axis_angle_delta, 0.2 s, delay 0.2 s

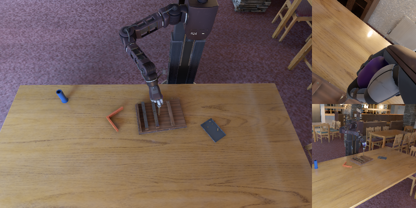R 543 -264 254, -2 20 -98, 99 15 1, 21, tips 13 22 105, 19 54 105, 6 57 104, -8 36 47, -18 35 43. Base. Camera 1132 -330 1180, -52 4 -85, 4 100 2

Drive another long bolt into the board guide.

position: -4.1 -8.2 -0.1; rotation: -0.06 0.02 1.00 8.3; gripper: 0.7; thumb: 0.1 1.7 -0.5; index: 0.0 -0.5 -0.1; middle: 0.0 -1.2 -0.5; ring: 0.0 -0.1 0.0; little: 0.0 -0.1 0.0
base: 0.0 0.0 0.0
